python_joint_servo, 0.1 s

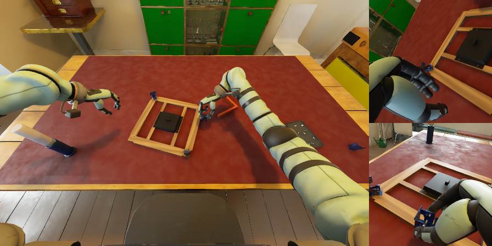R joints 60 25 -22 61 136 -128 10, 502 -95 78, -59 7 -80, 13 99 0, 9, tips 13 24 104, 13 53 105, 6 38 53. L joints 52 92 -41 123 99 -56 30, 472 275 171, 0 0 -100, -82 57 0, 19, tips 13 -23 105, 18 -55 105, 4 -56 105. Torso joints 194. Base. Head 0 46. Camera 169 1 540, 55 0 -84, 0 -100 0
right.servo_j([1.043, 0.429, -0.390, 1.067, 2.368, -2.242, 0.170])
right.gripper.move(0.009)
right.move_thumb(0.013, 0.024, 0.104)
right.move_index(0.013, 0.053, 0.105)
right.move_middle(0.006, 0.038, 0.053)
left.servo_j([0.901, 1.614, -0.724, 2.154, 1.726, -0.983, 0.524])
left.gripper.move(0.019)
left.move_thumb(0.013, -0.023, 0.105)
left.move_index(0.018, -0.055, 0.105)
left.move_middle(0.004, -0.056, 0.105)
torso.move(0.194)
base.move(0.000, 0.000, 0.000)
head.move(-0.002, 0.802)

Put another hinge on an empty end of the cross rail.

right.servo_j([1.021, 0.438, -0.376, 1.168, 2.223, -2.167, 0.178])
right.gripper.move(0.000)
right.move_thumb(0.014, 0.037, 0.101)
right.move_index(0.015, 0.041, 0.101)
right.move_middle(0.006, 0.037, 0.053)
left.move_thumb(0.013, -0.024, 0.105)
head.move(-0.004, 0.802)
